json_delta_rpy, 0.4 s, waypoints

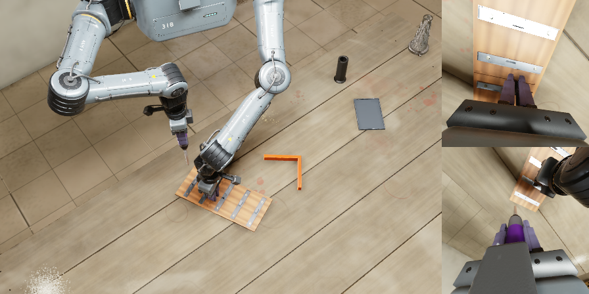R 291 -116 216, 0 1 -100, 99 -17 0, 34. L 423 -63 20, 0 0 -100, 73 -68 0, 11. Base. Camera 1318 -188 1563, -57 11 -81, 28 96 -7

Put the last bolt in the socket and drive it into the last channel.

{"right": {"position": {"x": 0.0, "y": 0.0, "z": 0.9}, "grip": 0.00}, "left": {"position": {"x": 0.1, "y": -0.2, "z": 0.1}, "rotation": {"roll": -0.1, "pitch": 0.0, "yaw": -0.1}, "grip": 0.00}}
